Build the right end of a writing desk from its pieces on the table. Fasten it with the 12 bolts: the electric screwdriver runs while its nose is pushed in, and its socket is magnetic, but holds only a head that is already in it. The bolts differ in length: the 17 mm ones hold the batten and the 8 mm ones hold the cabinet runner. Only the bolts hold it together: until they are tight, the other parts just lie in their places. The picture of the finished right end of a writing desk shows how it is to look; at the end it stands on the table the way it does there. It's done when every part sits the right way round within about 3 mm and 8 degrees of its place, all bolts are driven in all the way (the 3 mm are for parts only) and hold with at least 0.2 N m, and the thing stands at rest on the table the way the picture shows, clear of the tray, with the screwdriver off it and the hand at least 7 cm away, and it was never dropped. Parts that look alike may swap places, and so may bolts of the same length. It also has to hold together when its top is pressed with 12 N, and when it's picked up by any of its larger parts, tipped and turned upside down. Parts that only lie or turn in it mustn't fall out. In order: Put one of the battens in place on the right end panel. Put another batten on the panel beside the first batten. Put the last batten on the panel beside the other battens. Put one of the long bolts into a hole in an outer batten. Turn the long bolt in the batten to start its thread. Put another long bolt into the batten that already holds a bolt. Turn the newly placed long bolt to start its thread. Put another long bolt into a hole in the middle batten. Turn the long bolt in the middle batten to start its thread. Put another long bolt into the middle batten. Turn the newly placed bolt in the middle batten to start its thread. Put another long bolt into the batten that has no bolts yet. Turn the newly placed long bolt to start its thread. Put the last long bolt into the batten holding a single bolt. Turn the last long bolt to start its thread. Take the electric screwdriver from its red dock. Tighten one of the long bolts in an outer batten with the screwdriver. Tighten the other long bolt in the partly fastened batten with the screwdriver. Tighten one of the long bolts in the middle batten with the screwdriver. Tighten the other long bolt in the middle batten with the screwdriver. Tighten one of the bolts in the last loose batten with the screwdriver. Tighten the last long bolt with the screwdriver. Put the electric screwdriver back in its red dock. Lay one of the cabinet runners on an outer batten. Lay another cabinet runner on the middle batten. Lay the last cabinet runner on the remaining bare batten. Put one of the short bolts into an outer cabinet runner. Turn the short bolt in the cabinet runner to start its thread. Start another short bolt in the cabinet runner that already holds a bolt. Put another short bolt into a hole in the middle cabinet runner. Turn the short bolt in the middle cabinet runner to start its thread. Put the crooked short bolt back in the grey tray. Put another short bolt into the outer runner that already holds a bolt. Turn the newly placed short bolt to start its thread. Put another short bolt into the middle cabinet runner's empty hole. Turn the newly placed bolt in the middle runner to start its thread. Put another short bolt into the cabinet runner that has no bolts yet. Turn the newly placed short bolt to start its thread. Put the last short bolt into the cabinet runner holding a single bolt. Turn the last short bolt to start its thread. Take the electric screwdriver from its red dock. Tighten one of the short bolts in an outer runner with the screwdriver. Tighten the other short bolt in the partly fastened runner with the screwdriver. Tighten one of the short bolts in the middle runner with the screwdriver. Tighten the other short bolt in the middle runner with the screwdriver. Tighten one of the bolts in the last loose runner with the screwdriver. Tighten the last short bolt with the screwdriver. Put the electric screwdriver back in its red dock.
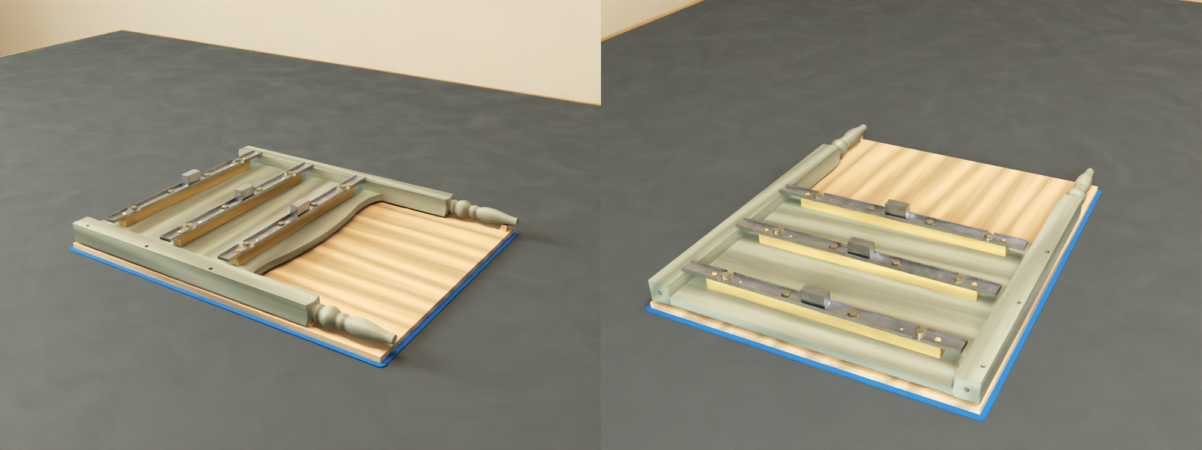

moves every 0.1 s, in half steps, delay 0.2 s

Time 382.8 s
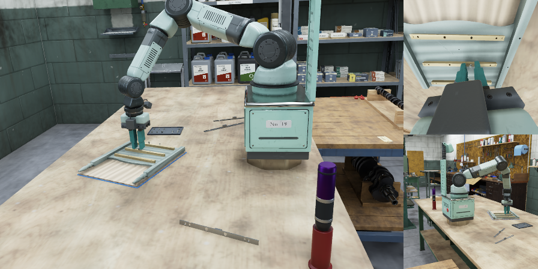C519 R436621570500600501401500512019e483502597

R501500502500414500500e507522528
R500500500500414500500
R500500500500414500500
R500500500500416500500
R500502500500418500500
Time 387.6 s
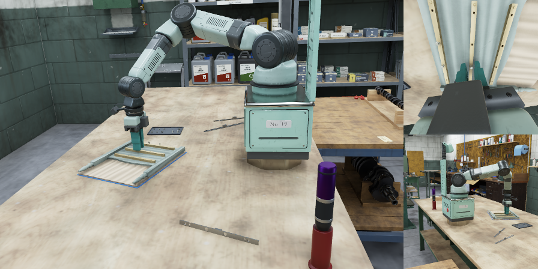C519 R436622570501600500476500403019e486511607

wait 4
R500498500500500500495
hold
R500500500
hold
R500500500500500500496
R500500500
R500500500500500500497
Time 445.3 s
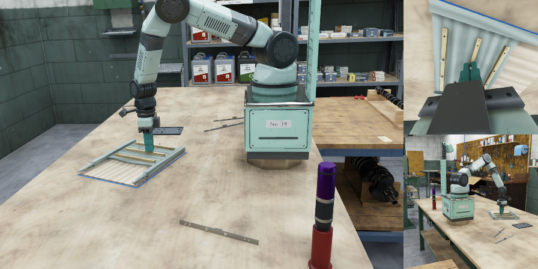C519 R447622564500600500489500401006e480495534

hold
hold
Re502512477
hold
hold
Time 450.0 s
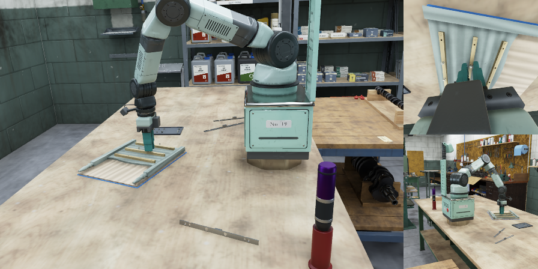C519 R447621564500600500485500401014e480496531

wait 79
R500498500
R500490500
R498480501
R503468510501490497500
R508460521499476494503
R513460545499462489500
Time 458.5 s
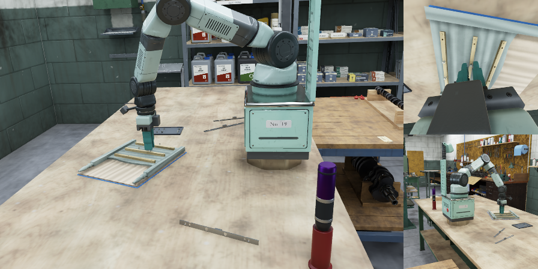C519 R447618565500600500486500401014e482493531

R517466572500452487497
R522474587502448486500
R526480594504448485500
R527486596505448487500
R529490601505448487500
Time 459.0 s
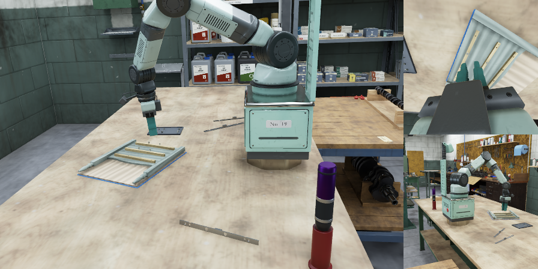C519 R452609582511599503526500403017e481489541

R531492605507450488495
R528496604508452489500
R529500606510450488500
R531504609511448490500
R530508603512450492500
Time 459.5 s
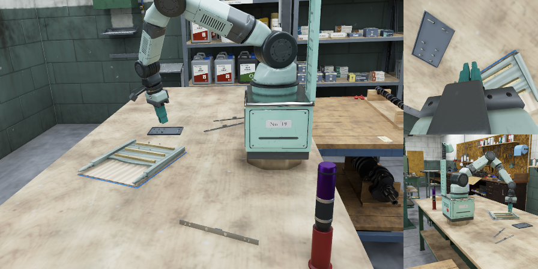C519 R460607612518597518571500429007e479490555

R529510597512452492500
R525514583513454494500
R522516576511458495500
R516518561510464497500
R514518551508468498500
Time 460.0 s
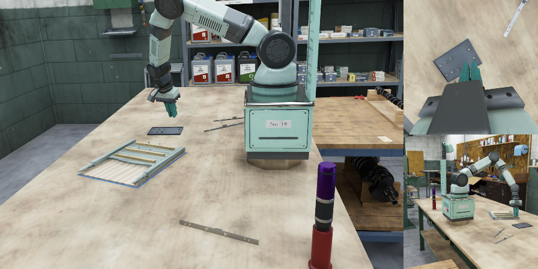C519 R466610635514593533593500463007e479492569

R510518535508474498500
R506516522506480499500
R503514512504484500500
R504512507504488500500
R502510504502492499500
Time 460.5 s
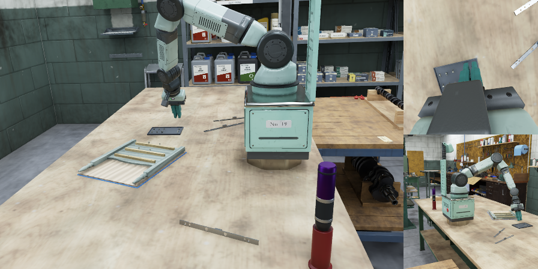C519 R469615646505591542599500488007e479494577

R501508502500494500500
R498506501
R500502500
R500500500
hold
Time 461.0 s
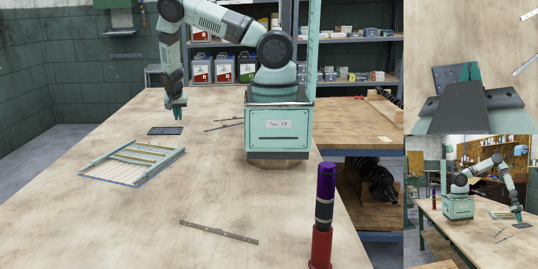C519 R469617646503590543600500493007e479495578

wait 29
R500502500502500499500
R501506497504500500500
R501510493509498500500
R501512493513498498500
R501512497517498498500
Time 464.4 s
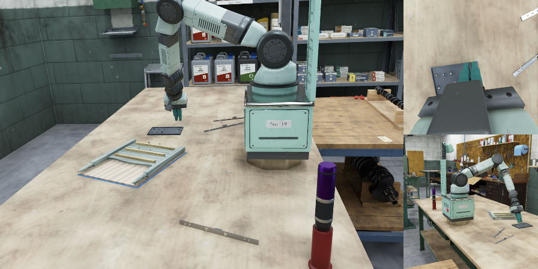C519 R469618646503589546600500494007e477497575

R501512497521498498500
R500508500526498498500
R498506501524498499500
R498506501521498498500
R498506501517498498500
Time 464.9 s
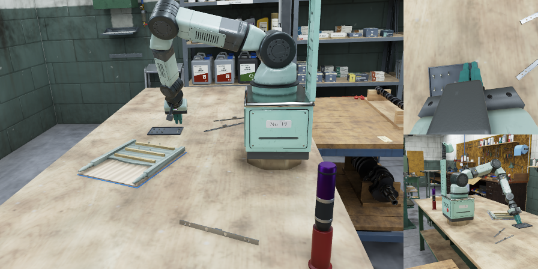C519 R469620645503578562600500495007e471510559

R498506501515500499500
R500504500511500499500
R500506500506498499500
R500508500504498500500
R499510498
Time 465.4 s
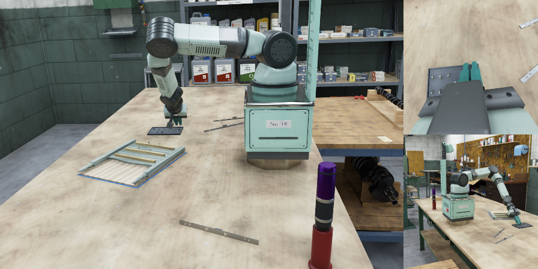C519 R469622646503570571600500497007e469521548

R499510498
R500508500
hold
hold
hold
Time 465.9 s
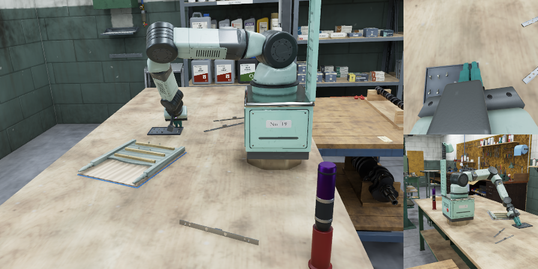C519 R469624645502569572600500497007e469524547

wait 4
R499502498
R499504498
R500504500
R500504500
R500506500
R500506500
R500504500
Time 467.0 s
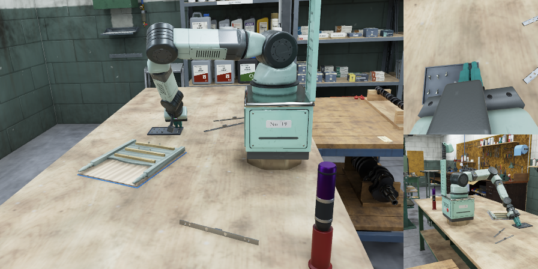C519 R469625645502569572600500497007e469525547

R500504500
R500506500
R500506500
R500500500
hold
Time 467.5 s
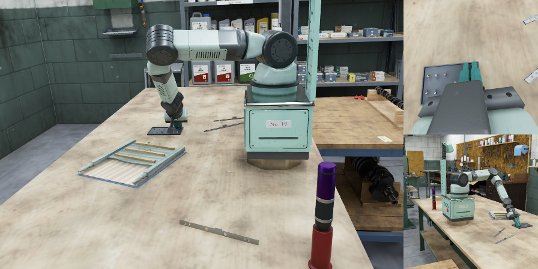C519 R469626645502569572600500497007e469526547

hold
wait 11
R500500500500500500497
hold
hold
hold
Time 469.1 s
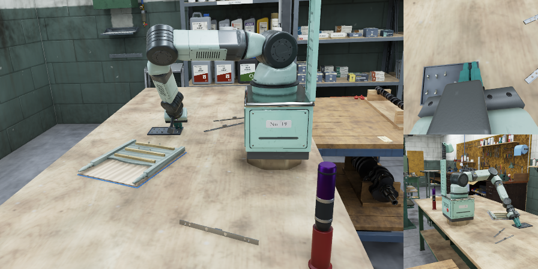C519 R469626645502569572600500497007e469526547

hold
hold
R500500500500500500497
hold
hold
R500500500500500500504
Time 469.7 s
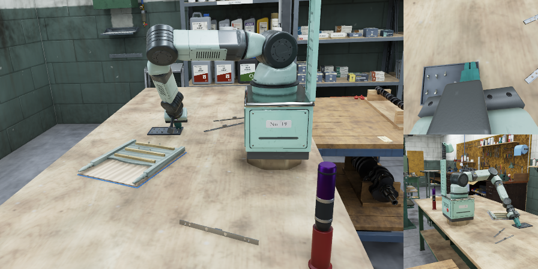C519 R469626645502569572600500497002e469526547

hold
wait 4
R500498500
R500488500
R499476498497498499500
R497466495493488499500
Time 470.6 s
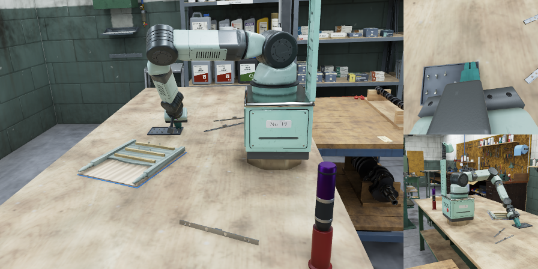C519 R469626645502569572600500497002e469525547

R495462489488476499500
R489458477481462498500
R481460460476454496500
R473466449475448494500
R469474442474446493500
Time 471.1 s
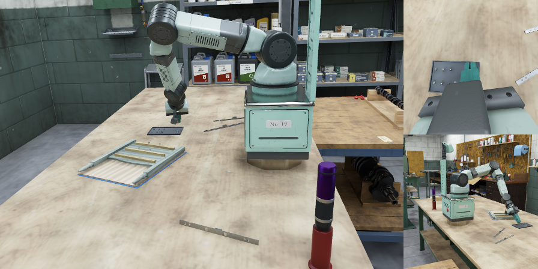C519 R467615640486578561597499523002e474500560

R468480433472444489500
R468484429475442485500
R469486426476444483500
R465488424478444482500
R463492424481446480500
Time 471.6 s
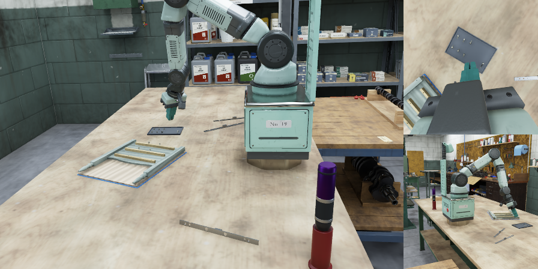C519 R459610622473591530573499568002e488480578

R461494425484444477500
R461496425485444474500
R461496425488444475500
R463498424491444473500
R465502424494446474500
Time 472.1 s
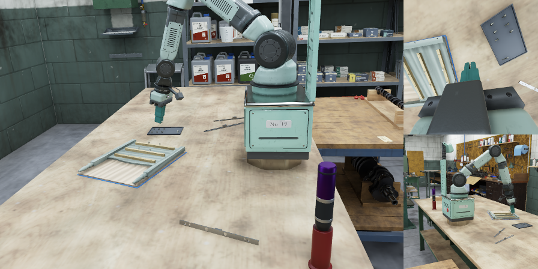C519 R449608601485599505529499596002e496478593

R464504422498444472500
R464504422499444471500
R466506425502446472500e452550474
R466508425505446473500
R469512426510444475500
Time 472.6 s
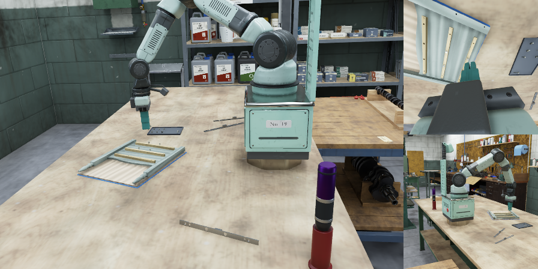C519 R440608583507600502483500599002e487489592

R469516428513446476500
R469520433514448478500
R474522442515452480500
R476522451514454484500
R479520461514460489500
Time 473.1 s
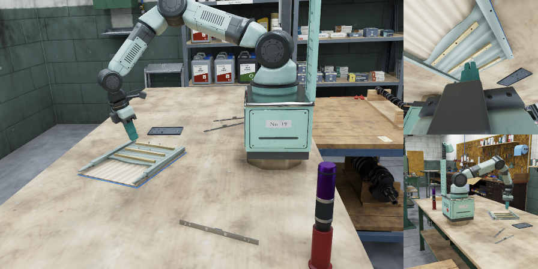C519 R432613562526594522434500575002e474504573

R484520468513466489500
R489520478510474493500
R493520486508480494500
R496516491507484496500
R499512494505488497500
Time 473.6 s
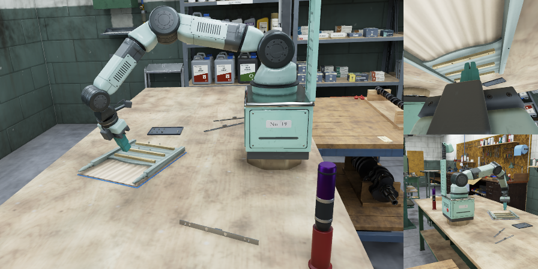C519 R428617555525589539416500554002e470514559

R500510496504490498500
R499508498502492499500
R500506500502496499500
R500504500
hold
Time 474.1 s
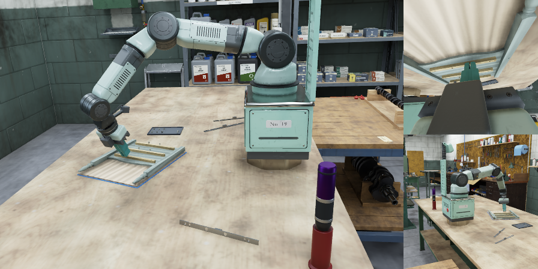C519 R428620554523587544411500546002e470517556

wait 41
R501502502
R501504502
R501504502
R501502502
R501502502
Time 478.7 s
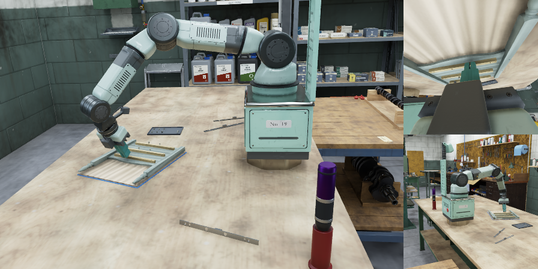C519 R428621554523586545411500546002e469517556

R500502500
hold
hold
hold
hold
